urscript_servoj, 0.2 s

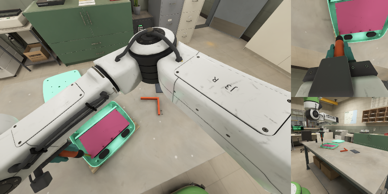R joints -8 87 -100 108 84 -82 86, 635 421 958, -1 -1 -100, 50 -87 0, 30. Torso joints 462. Base. Head -20 56. Camera 509 171 1371, 52 -19 -83, -34 -94 0
servoj([-0.1369, 1.5155, -1.7479, 1.8843, 1.4727, -1.4254, 1.5095])
rq_move(174)
set_torso([0.462])
set_base([0.000, 0.000, 0.0000])
set_head([-0.3465, 0.9788])

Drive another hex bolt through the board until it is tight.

servoj([-0.1393, 1.5098, -1.7544, 1.8797, 1.4657, -1.4224, 1.5083])
rq_move(254)
